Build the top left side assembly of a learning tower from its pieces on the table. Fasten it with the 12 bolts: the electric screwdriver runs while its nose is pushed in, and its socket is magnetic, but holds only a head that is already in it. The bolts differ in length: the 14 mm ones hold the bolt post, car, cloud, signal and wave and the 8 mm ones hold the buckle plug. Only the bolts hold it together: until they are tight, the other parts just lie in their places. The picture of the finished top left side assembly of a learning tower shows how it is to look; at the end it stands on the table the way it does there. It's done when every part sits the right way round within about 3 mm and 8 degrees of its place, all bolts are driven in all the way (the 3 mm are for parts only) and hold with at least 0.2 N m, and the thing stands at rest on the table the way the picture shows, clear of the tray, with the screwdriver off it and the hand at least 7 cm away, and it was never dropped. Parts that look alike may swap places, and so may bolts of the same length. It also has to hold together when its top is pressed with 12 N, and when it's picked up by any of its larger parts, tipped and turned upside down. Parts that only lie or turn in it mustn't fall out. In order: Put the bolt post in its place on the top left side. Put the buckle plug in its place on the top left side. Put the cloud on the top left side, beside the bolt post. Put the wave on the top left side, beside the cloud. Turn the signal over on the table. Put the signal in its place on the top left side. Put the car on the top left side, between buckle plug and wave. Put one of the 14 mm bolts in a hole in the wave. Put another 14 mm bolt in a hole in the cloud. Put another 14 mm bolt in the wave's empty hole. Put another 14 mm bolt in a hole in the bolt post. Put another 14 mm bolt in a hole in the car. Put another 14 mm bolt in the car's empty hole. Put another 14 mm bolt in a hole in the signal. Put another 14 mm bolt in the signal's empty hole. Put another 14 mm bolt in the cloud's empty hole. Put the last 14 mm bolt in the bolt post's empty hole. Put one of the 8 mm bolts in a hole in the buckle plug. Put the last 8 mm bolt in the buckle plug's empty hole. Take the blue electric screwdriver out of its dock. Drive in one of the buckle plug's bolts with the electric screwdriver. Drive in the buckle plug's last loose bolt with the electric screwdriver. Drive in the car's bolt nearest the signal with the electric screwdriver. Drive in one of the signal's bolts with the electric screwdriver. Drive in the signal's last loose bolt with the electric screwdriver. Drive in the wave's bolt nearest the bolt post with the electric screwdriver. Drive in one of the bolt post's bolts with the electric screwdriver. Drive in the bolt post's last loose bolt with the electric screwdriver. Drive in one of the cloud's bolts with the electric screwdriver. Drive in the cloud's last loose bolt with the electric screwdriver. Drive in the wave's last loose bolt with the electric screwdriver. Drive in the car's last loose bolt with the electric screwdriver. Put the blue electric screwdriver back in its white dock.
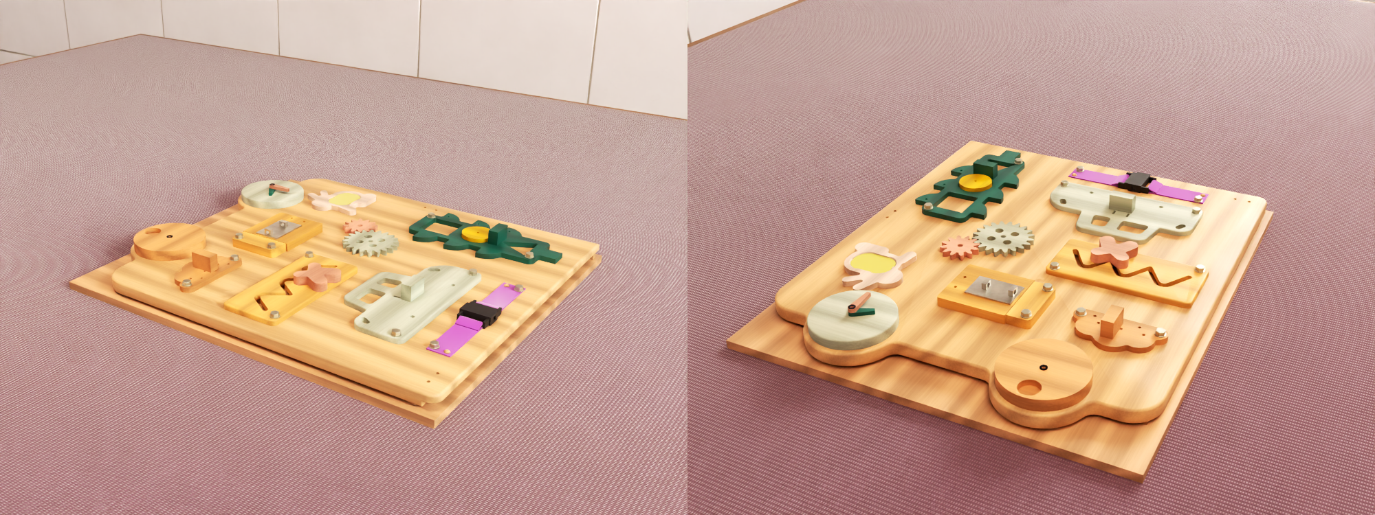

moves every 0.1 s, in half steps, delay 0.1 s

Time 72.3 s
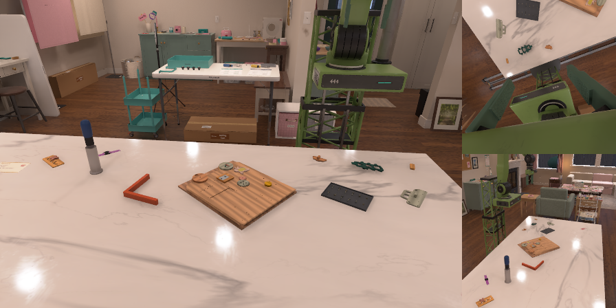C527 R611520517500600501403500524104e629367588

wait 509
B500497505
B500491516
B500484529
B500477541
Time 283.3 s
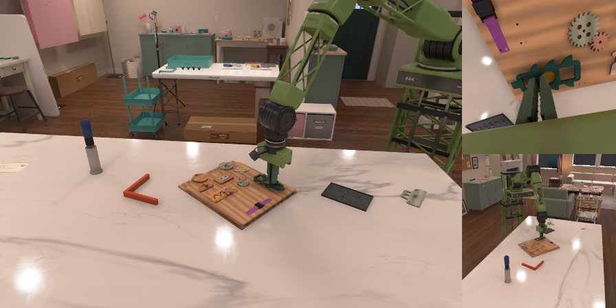C527 R537643470500600500431500572007e593485504

hold
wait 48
R501504497
hold
R499506498
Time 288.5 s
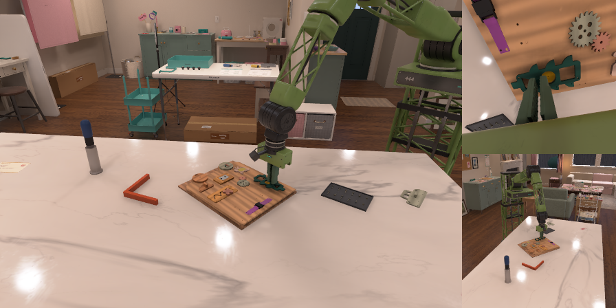C527 R537644469500600501431500572007e593485503

R500504500
R500506500
hold
hold
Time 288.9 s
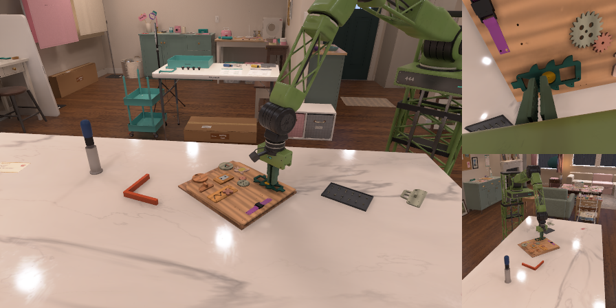C527 R537644469500600501431500572007e593486503

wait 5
R501504502
hold
hold
hold
R500506500
hold
R500504500
hold
hold
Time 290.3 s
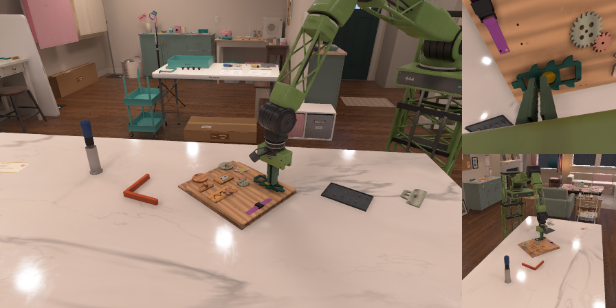C527 R537644469500600501431500572007e593486503

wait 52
R501506502497502499500
hold
R499504503499500498500
R500504500
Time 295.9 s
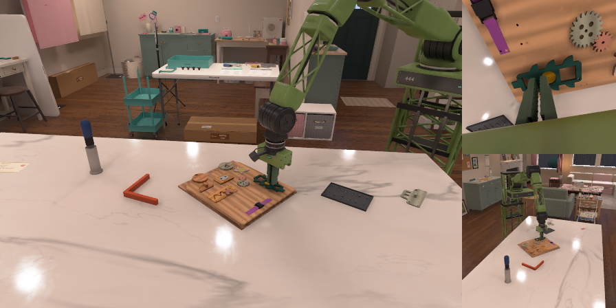C527 R537645469500600499431501573007e592486504

hold
R500502500
R500504500
R500504500
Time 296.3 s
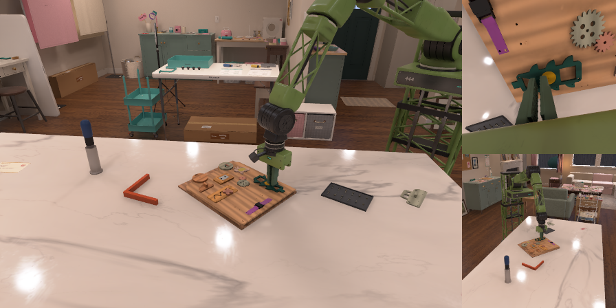C527 R537645469501600499431501572007e592487504

R500504500
R500504500
R500506500
hold
